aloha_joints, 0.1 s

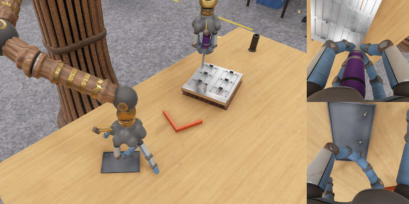R joints 42 79 -112 78 83 -67 -58, 750 -297 791, 0 -1 -100, -13 99 -1, 0, tips 0 -7 162, 132 0 169, 0 8 162, -131 0 169. L joints 61 69 -90 115 68 -97 133, 620 293 951, 6 2 -100, -15 -99 -3, 19, tips 0 20 177, 22 0 178, 1 -19 177, -17 0 178. Torso joints 368. Base. Camera 1260 -660 1630, -53 51 -68, 69 72 0
[1.071, 1.206, -1.569, 2.009, 1.180, -1.700, 2.322, 0.10, 0.000, 0.020, 0.177, 0.022, 0.000, 0.178, 0.001, -0.019, 0.177, -0.017, 0.000, 0.178, 0.739, 1.379, -1.948, 1.365, 1.441, -1.162, -1.007, 0.00, 0.000, -0.007, 0.162, 0.132, 0.000, 0.169, 0.000, 0.008, 0.162, -0.131, 0.000, 0.169, 0.368, 0.000, 0.000, 0.000]

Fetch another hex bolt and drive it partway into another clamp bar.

[1.071, 1.207, -1.568, 2.011, 1.181, -1.701, 2.323, 0.02, 0.003, 0.003, 0.167, -0.013, 0.002, 0.153, 0.004, 0.004, 0.163, 0.001, -0.003, 0.167, 0.738, 1.380, -1.944, 1.365, 1.444, -1.165, -1.009, 0.00, 0.000, -0.005, 0.161, 0.133, 0.000, 0.168, 0.000, 0.006, 0.161, -0.132, 0.000, 0.168, 0.368, 0.000, 0.000, 0.000]
